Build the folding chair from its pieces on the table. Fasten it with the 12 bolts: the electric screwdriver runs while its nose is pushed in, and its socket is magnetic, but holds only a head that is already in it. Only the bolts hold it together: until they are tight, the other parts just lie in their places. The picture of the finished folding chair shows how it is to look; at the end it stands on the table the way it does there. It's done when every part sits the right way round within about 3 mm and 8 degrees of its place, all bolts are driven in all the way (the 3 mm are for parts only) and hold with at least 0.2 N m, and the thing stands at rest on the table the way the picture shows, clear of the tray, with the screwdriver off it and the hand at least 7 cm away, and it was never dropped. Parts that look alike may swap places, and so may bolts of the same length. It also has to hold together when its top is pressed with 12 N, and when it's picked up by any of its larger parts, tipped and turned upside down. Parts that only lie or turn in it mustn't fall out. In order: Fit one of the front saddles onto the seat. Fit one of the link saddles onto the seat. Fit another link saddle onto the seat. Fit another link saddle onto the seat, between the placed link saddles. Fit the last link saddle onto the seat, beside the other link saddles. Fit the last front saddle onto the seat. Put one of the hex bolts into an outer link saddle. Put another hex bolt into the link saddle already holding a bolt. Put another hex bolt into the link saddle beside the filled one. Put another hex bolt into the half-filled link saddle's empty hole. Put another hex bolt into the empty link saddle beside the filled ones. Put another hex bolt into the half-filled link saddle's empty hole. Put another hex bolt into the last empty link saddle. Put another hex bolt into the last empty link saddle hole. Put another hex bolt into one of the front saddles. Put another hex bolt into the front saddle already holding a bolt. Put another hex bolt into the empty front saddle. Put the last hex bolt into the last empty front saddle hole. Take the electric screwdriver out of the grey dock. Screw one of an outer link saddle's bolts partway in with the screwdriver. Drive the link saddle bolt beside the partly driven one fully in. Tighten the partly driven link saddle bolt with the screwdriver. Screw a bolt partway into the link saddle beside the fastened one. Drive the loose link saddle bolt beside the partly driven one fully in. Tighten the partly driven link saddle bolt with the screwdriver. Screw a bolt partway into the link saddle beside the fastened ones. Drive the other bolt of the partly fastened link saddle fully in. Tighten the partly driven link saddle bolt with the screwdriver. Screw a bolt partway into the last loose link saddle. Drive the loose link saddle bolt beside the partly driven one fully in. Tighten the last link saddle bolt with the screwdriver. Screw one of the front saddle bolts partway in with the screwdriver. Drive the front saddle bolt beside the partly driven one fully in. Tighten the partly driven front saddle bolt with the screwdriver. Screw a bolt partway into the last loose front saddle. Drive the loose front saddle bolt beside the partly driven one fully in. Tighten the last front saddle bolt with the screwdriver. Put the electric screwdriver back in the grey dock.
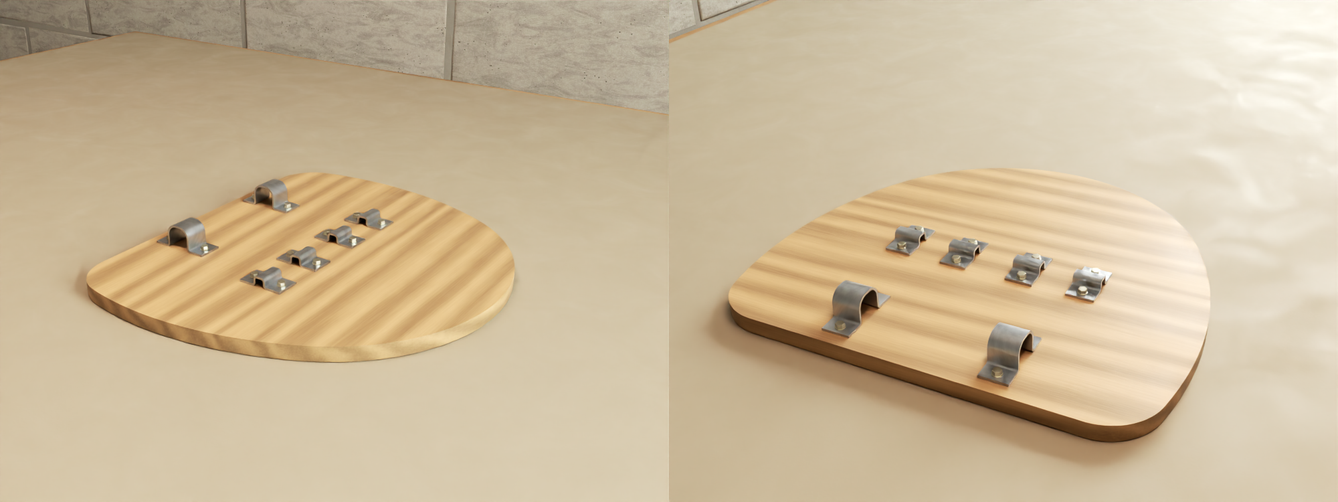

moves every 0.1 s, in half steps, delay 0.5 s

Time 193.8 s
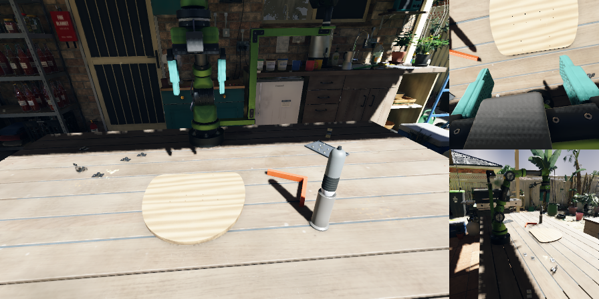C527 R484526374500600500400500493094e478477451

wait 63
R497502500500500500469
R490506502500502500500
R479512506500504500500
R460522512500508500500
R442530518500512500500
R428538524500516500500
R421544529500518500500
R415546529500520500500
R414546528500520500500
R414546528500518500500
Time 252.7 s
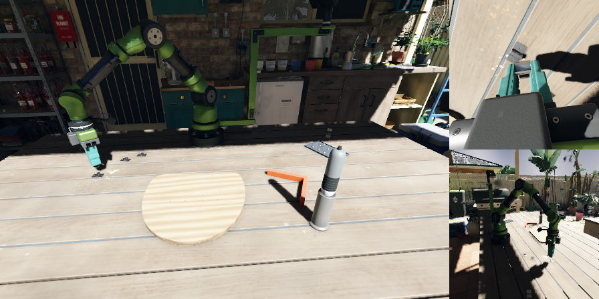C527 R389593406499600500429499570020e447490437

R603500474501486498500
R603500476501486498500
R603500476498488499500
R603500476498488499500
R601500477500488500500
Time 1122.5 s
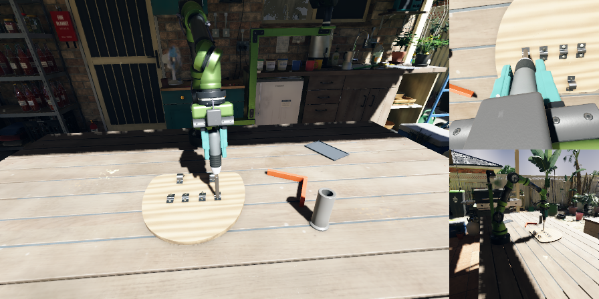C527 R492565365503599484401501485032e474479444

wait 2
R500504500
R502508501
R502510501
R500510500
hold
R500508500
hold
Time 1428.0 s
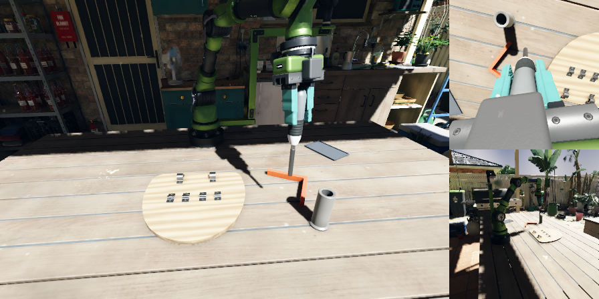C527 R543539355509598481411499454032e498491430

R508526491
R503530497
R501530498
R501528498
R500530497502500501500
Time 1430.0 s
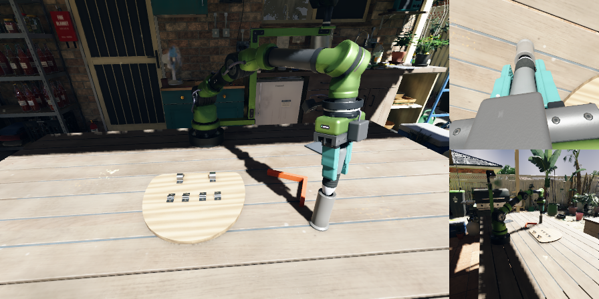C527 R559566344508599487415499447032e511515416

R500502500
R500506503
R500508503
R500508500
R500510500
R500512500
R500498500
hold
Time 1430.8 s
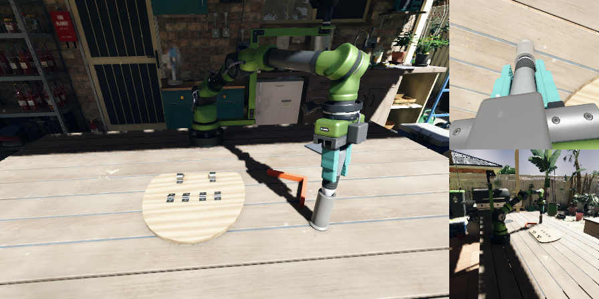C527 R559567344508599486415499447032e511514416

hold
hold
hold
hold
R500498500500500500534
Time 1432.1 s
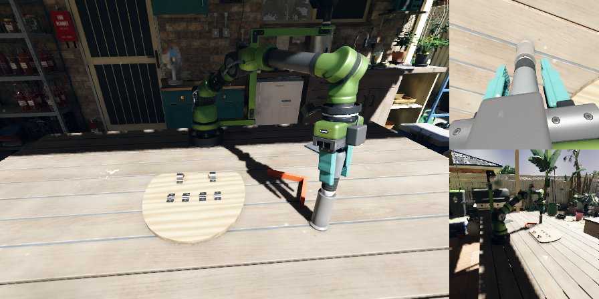C527 R559568344508599486415500447066e511514416

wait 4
R499500502
R496498507
R490496515
R483494525
R474490538
R466482550
R465476555
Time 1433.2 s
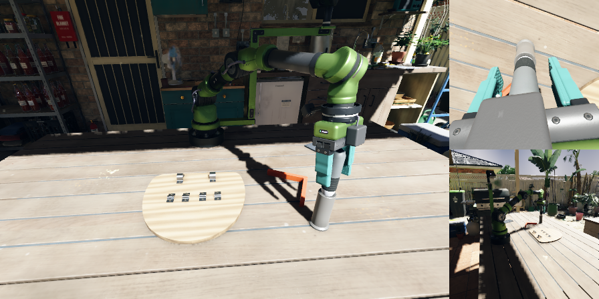C527 R558568344508599487415499447066e510513416

R469474550
R476478540
R485482526
R492490515
hold
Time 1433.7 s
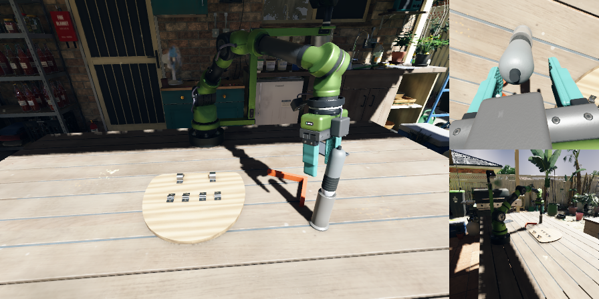C527 R551564355508599486415499447066e502496426

hold
hold
hold
hold
hold
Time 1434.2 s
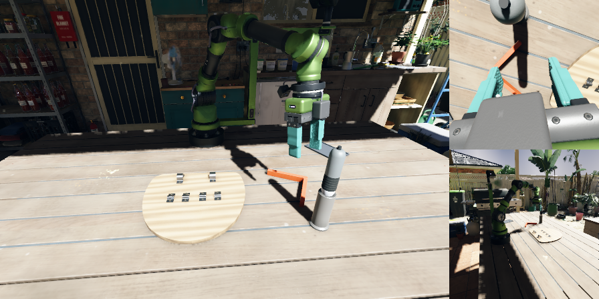C527 R548560362508599486415499447066e498490431

hold
hold
hold
hold
hold
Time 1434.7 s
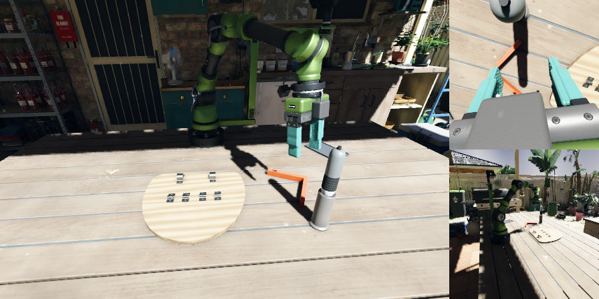C527 R548560361508599486415499447066e498490431

hold
hold
hold
hold
hold
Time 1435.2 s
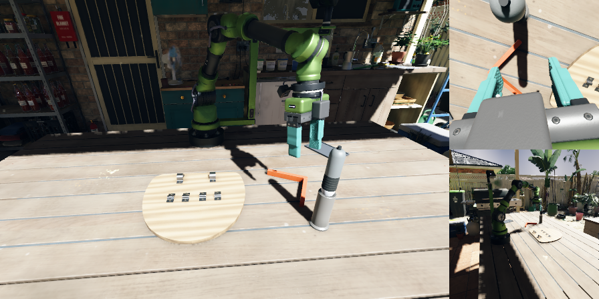C527 R548560361508599486415499447066e498490431

done
